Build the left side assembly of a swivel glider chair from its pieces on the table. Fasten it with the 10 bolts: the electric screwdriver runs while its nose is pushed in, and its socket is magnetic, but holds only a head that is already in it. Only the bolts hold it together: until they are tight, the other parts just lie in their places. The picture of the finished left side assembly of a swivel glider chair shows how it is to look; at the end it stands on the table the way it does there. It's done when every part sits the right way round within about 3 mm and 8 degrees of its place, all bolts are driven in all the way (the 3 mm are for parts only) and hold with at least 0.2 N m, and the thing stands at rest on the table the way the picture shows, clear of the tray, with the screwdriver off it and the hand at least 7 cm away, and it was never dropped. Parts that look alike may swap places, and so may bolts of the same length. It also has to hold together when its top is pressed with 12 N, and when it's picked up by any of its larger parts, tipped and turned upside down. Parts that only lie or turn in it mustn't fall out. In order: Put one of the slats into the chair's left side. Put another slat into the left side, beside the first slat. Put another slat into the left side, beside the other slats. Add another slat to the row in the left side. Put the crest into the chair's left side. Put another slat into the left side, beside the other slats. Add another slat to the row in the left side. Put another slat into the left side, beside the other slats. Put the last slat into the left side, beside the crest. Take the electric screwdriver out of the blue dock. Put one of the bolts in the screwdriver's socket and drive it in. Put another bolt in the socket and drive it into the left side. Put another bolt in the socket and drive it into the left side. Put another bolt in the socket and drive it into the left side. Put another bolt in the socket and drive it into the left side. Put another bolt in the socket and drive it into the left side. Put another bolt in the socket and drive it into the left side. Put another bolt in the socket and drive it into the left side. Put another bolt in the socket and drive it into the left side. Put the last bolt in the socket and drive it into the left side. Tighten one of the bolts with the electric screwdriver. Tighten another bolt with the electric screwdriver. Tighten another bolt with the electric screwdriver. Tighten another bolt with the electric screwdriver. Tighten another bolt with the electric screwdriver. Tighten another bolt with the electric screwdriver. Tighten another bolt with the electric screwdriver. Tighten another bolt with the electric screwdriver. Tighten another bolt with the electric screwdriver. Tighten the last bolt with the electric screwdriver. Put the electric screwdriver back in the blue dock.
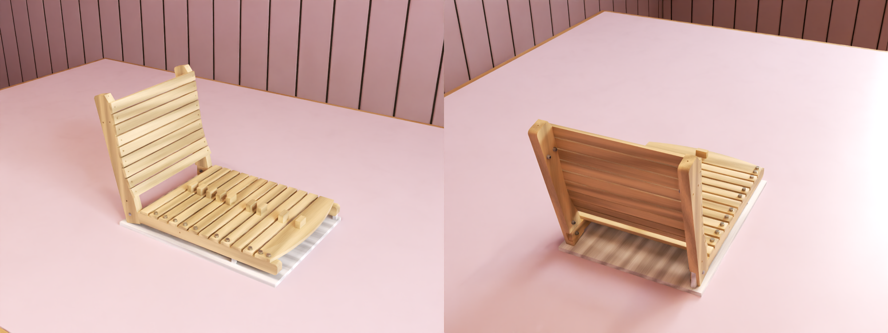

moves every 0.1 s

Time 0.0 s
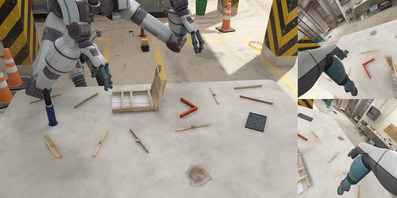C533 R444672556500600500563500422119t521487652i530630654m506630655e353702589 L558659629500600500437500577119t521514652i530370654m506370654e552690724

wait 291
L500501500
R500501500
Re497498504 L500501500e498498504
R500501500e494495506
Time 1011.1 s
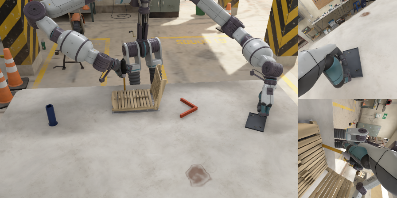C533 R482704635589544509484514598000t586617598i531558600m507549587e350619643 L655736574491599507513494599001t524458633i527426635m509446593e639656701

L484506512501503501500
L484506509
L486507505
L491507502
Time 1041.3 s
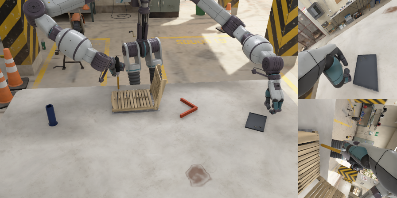C533 R472700637585543531460515590000t586617598i531558600m506549587e351616640 L666726564499600500484500599002t524458633i527426635m509446593e639655700

R500499500499500500500 L507520497
L501514499499500499500
hold
hold
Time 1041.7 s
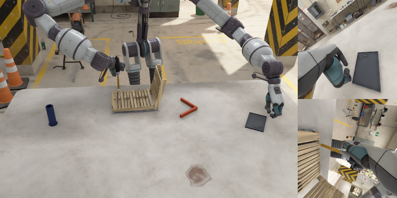C533 R472699637585543531460515590000t586617598i531558600m506549587e351615640 L667731564500600499484501599002t524458633i527426635m509446593e638656698

hold
hold
hold
L500500499
hold
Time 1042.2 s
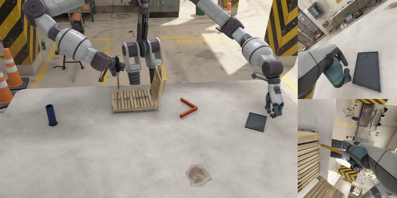C533 R472699637585543531460515590000t586617598i531558600m506549587e351615640 L667731564500600499484501599002t524458633i527426635m509446593e637656698

hold
hold
hold
hold
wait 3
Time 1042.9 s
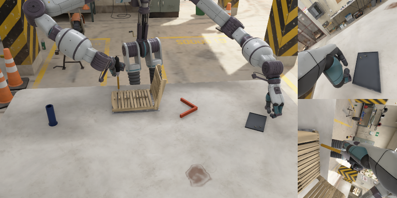C533 R472699637585543531460515590000t586617598i531558600m506549587e351615640 L667731564500600499484501599002t524458633i527426635m509446593e637656698

hold
hold
hold
hold
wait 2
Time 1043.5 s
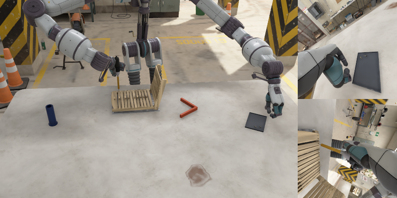C533 R472699637585543531460515590000t586617598i531558600m506549587e351615640 L667731564500600499484501599002t524458633i527426635m509446593e637656698

hold
hold
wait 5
R500501500
R500503501
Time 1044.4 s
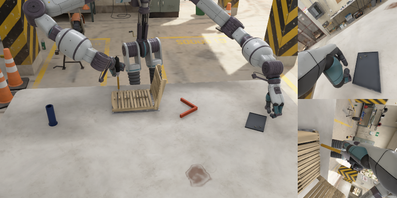C533 R472700637585543531460515590000t586617598i531558600m506549587e351615640 L667731564500600499484501599002t524458633i527426635m509446593e637656698

R499504501
hold
R500501500
hold
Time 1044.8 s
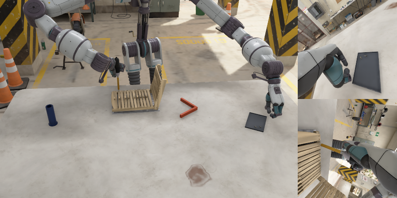C533 R472701638585543531460515590000t586617598i531558600m506549587e351616640 L667731564500600499484501599002t524458633i527426635m509446593e637656698

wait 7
R499500500
R500500499
R501499499
R501499500
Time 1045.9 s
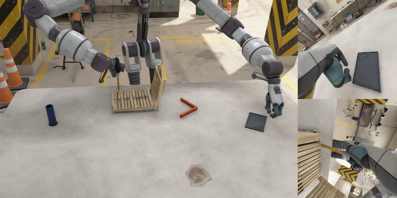C533 R472701637585543531460515590000t586617598i531558600m506549587e351616640 L667731564500600499484501599002t524458633i527426635m509446593e637656698

R501499501
R500500501
hold
R499501500
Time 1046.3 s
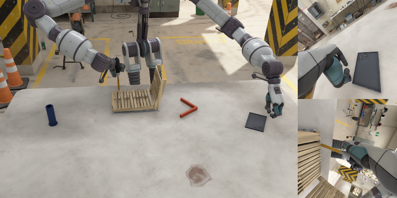C533 R472701638585543531460515590000t586617598i531558600m506549587e351617640 L667731564500600499484501599002t524458633i527426635m509446593e637656698

R500501500
hold
R500500500
hold
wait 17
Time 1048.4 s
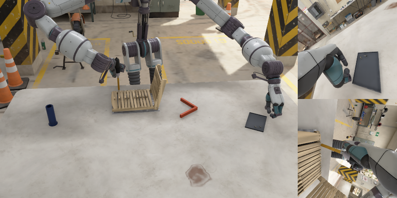C533 R472702638585543531460515590000t586617598i531558600m506549587e351617640 L667731564500600499484501599002t524458633i527426635m509446593e637656698

hold
hold
hold
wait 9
R499501500
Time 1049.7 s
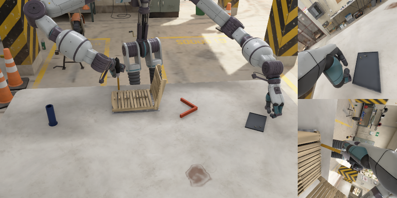C533 R472702638585543531460515590000t586617598i531558600m506549587e351617640 L667731564500600499484501599002t524458633i527426635m509446593e637656698

R498502500
R499502500
R500502500
R499501500
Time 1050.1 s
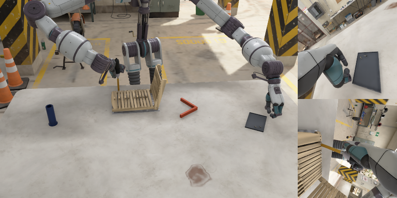C533 R472703638585543531460515590000t586617598i531558600m506549587e351617640 L667731564500600499484501599002t524458633i527426635m509446593e637656698

hold
hold
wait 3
R500499500
R501499500
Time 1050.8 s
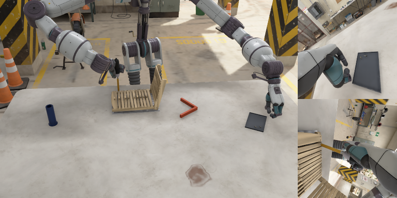C533 R472703638585543531460515590000t586617598i531558600m506549587e351617640 L667731564500600499484501599002t524458633i527426635m509446593e637656698

R500499500
hold
R500500501
hold
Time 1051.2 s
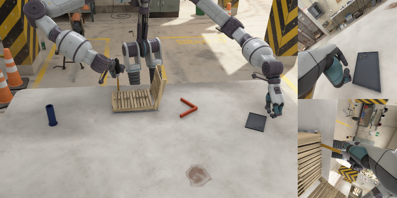C533 R472703638585543531460515590000t586617598i531558600m506549587e351617640 L667731564500600499484501599002t524458633i527426635m509446593e637656698

hold
R500500500
hold
hold
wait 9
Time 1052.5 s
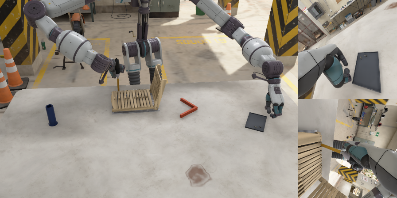C533 R472703638585543531460515590000t586617598i531558600m506549587e351617640 L667731564500600499484501599002t524458633i527426635m509446593e637656698

hold
hold
hold
hold
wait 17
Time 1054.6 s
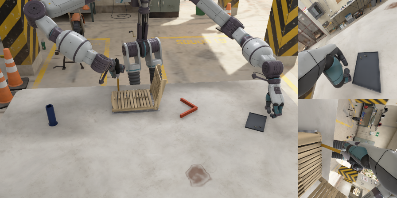C533 R472703638585543531460515590000t586617598i531558600m506549587e351617640 L667731564500600499484501599002t524458633i527426635m509446593e637656698

hold
hold
hold
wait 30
R500500500 L498501498500499500500t500497500i500503500
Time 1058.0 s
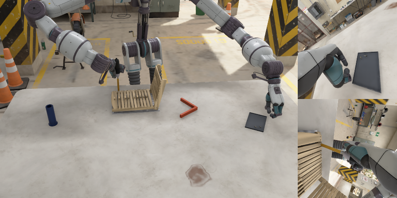C533 R472703638585543531460515590000t586617598i531558600m506549587e351617640 L667731564500600499483501599002t524458633i527426635m509446593e637656698

R500502500 L494503494500496500500t500495500i500505500
R500503501 L491505491500492500500
R500504501 L491505492500487500500t500496500i500505500
R500504500 L493503493500484499500t500497500i500505500
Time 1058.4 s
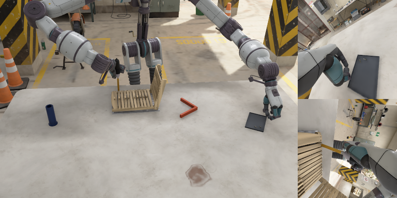C533 R472704638584544531459516590000t586617598i531558600m506549587e351618640 L663733560499600499469501595000t524452633i527432636m509446593e635658696

R500504500 L494501494499482499500t500497500
L495501495499482499500t500497500i500502500
R499503499 L494502495499482499500t501499499i501502499
R499503499 L494501495499482499500t501497498i501505497m500500497
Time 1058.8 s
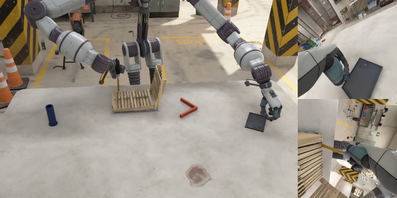C533 R472704638584544531459516590000t586617598i531558600m506549586e352618640 L661733558500600498445502583000t524451633i528434636m509446593e631662695

R499504500 L495501495500482499500t501495497i501507496m500501496
L496501495500482498500i501506497m500500496
L496501495500482498500m500500496e487503487
L495502495500482499500m500500496
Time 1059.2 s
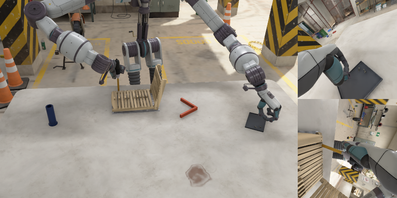C533 R472704638584544531459516590000t586617598i531558600m506549586e352618640 L660734556502600497424503565000t524451633i528435635m509446587e625665690

L496500495500482498500m500500496
L494503496501482498500m500500496
L494502495500481499500m500500496
L494501495500481499500m500500496
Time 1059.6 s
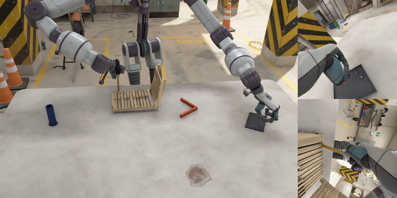C533 R472704638584544531459516590000t586617598i531558600m506549586e352618641 L657735554503600497409504542000t524451633i528435635m509446582e618666683

L494502495501482498500m500499497
L494502494501482498500
L494503494501482499500m500498499
L493504493501484499500m500499499
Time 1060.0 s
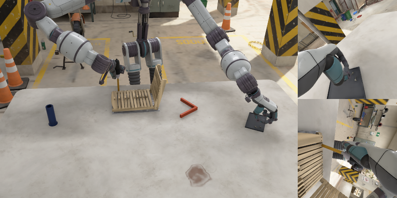C533 R472704638584544531459516590000t586617598i531558600m506549586e352619641 L655736552504600498402505517000t524451633i528435635m509444579e609665673

L490505490501489499500
L489507489501495499500
L491507491500498499500
L495508495
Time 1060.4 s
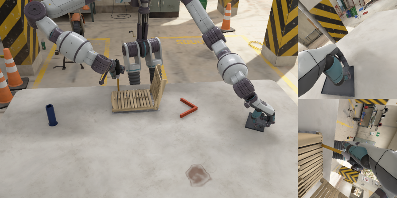C533 R472704638584544531459516590000t586617598i531558600m506549586e352619641 L651739548505600499401505509000t524451633i528435635m509444579e602661664

L498508498
L499506499
L499505500
L500503501
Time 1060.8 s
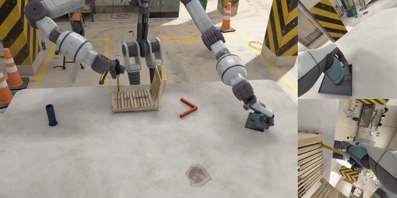C533 R472704638584544531459516590000t586617598i531558600m506549586e352619641 L651741548505600499401505509000t524451633i528435635m509444579e600661662

L501501503
L502500504
L501500505
L500501505
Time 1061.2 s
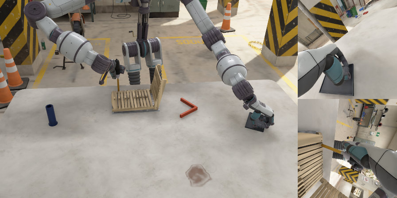C533 R472704638584544531459516590000t586617598i531558600m506549586e352619641 L651741550506600499401506509000t524451633i528435635m509444579e601662664

L500501505
L501500505
L501499504e507501505
L501500504
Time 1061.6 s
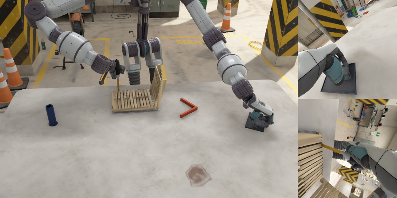C533 R472705638584544531459516590000t586617598i531558600m506549586e352619641 L652741552506600499401506509000t524451633i528435635m509444579e603664667

L500501504
L500501504
L500501505
L500502505
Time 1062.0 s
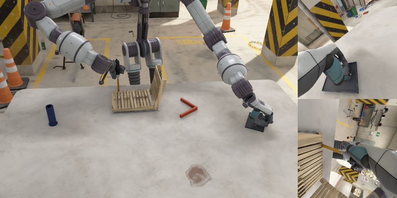C533 R472704638584544531459516590000t586617598i531558600m506549586e352619641 L652742554506600499401506509000t524451633i528435635m509444579e605665669

L501502505
L501499503
L500496500
L499493500
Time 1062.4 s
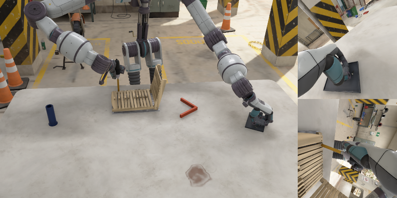C533 R472704638584544531459516590000t586617598i531558600m506549586e352619641 L652741555505600499401506509000t524451633i528435635m509444579e606666671

L500491506
L501491513t501496498i501504498m500500501
L501491517t500500499i500499499m500501505
L500491516t500505500i499493500m500500507
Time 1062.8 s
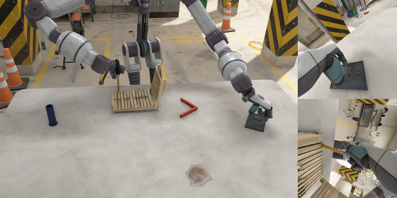C533 R472705638585544531459516590000t586617598i531558600m506549586e352619641 L652737560506600499401506509000t524451632i528435635m509445580e610669677

L501492514t500507501i498491500m500502510
L500496510m499501509
L500499505
hold
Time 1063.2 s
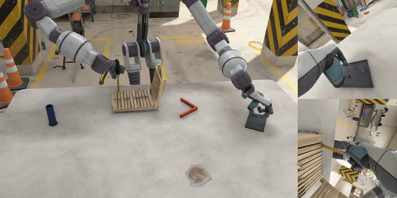C533 R472705638584544531459516590000t586617598i531558600m506549586e352619641 L652735564506600499401506509001t524457633i527426635m508446592e613671683

hold
Lm500500501
hold
hold
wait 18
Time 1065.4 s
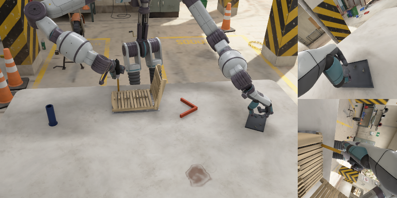C533 R472705638584544531459516590000t586617598i531558600m506549586e352619641 L652735564505600499401506509002t524458633i527426635m508446593e612671682

hold
hold
hold
hold
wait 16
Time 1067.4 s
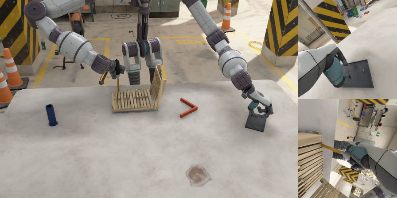C533 R472705638584544531459516590000t586617598i531558600m506549586e352619641 L652735564505600499401506509002t524458633i527426635m508446593e612671682

hold
hold
hold
hold
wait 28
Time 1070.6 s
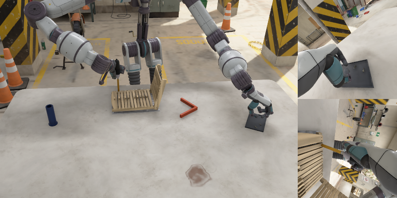C533 R472705638584544531459516590000t586617598i531558600m506549586e352619641 L652735564505600499401506509002t524458633i527426635m508446593e612671682

hold
hold
hold
hold
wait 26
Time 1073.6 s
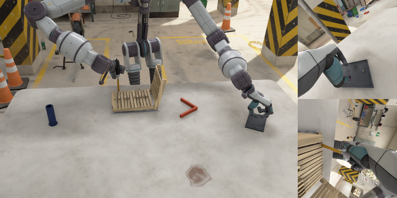C533 R472705638584544531459516590000t586617598i531558600m506549586e352619641 L652735564505600499401506509002t524458633i527426635m508446593e612671682

hold
hold
hold
hold
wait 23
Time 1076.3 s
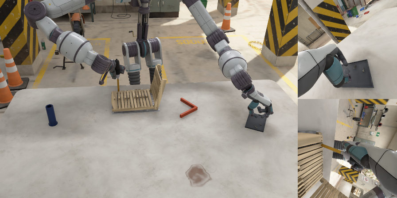C533 R472705638584544531459516590000t586617598i531558600m506549586e352619641 L652735564505600499401506509002t524458633i527426635m508446593e612671682

hold
hold
hold
hold
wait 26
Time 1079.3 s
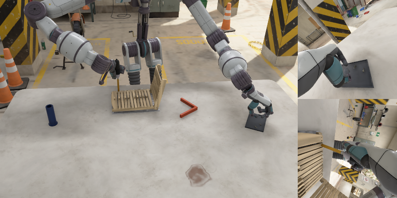C533 R472705638584544531459516590000t586617598i531558600m506549586e352619641 L652735564505600499401506509002t524458633i527426635m508446593e612671682

hold
hold
hold
hold
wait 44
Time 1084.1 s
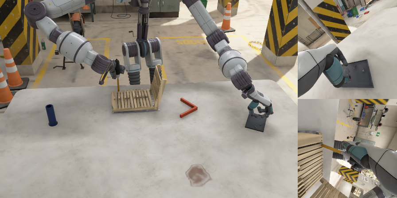C533 R472705638584544531459516590000t586617598i531558600m506549586e352619641 L652735564505600499401506509002t524458633i527426635m508446593e612671682

hold
hold
L500500499500498500500
L499501497499494500500
L499502496498490499500
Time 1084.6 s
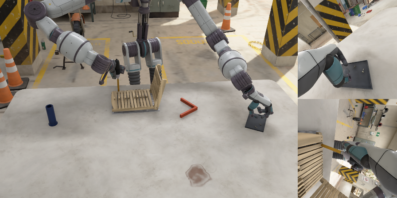C533 R472705638584544531459516590000t586617598i531558600m506549586e352619641 L652735563505600498400505503002t524458633i527426635m508446593e611670681

L499501498498486499500
L499500499497484499500
L499499499497483499500
L499500500497482499500
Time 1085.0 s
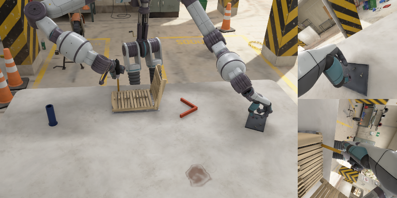C533 R472705638584544531459516590000t586617598i531558600m506549586e352619641 L652735563507600495402506479002t524458633i527426635m508446593e606669675

L499500499497482499500
L499502497497484499500
L500505493498489499500
L500508491500494499500
